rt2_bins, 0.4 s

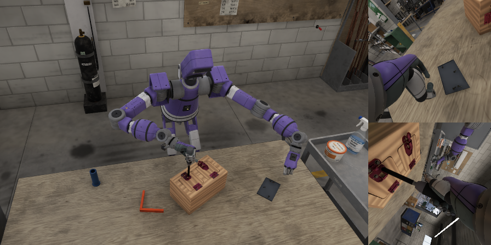R 590 -131 296, 95 4 -31, -7 99 -7, 0, tips 65 96 78, 21 30 73, 6 28 62, -12 24 57. L 635 428 132, 0 1 -100, -76 65 1, 7, tips 17 -31 107, 18 -62 108, 6 -43 74, -10 -40 66. Base. Camera 1486 -469 1386, -73 23 -64, 27 96 3

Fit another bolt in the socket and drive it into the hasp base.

0 128 128 128 128 128 128 255 128 128 128 128 128 128 128 128 128 128 128 128 128 128 128 128 128 128 235 128 128 128 128 128 128 128 128 128 128 128 128 128 128 128
